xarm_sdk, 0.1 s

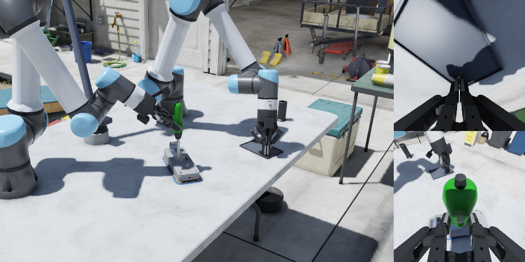R 401 -10 175, 57 55 -61, 70 -72 1, 31. L 615 290 31, 17 -23 -96, 81 58 0, 2. Camera 1243 -1134 758, -51 76 -40, 83 56 2
right.set_servo_cartesian([400.6, -9.7, 174.6, 178.7, -52.3, 45.3])
right.set_gripper_position(311)
left.set_servo_cartesian([614.7, 289.9, 30.9, -179.9, 16.7, 125.8])
left.set_gripper_position(19)

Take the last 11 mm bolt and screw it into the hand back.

right.set_servo_cartesian([400.5, -9.8, 175.3, 178.6, -52.4, 45.3])
right.set_gripper_position(216)
left.set_servo_cartesian([614.3, 288.4, 45.1, -178.8, 17.0, 127.7])
left.set_gripper_position(0)
